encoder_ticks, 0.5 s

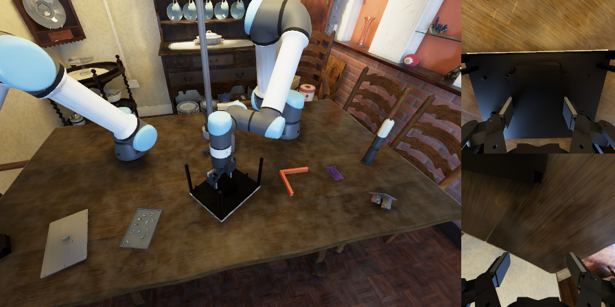R joints -49 33 103 153 90 0, 599 -838 798, 19 -22 -96, 76 65 0, 85. L joints 38 20 114 134 90 71, 395 -8 813, 0 0 -100, -55 84 0, 72. Camera 957 -89 1446, -74 15 -66, 20 98 0
1489,2422,3221,3792,3075,2053,85,2478,2273,3344,3568,3075,2857,72

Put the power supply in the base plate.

1489,2422,3221,3792,3074,2053,85,2478,2276,3344,3572,3075,2871,85
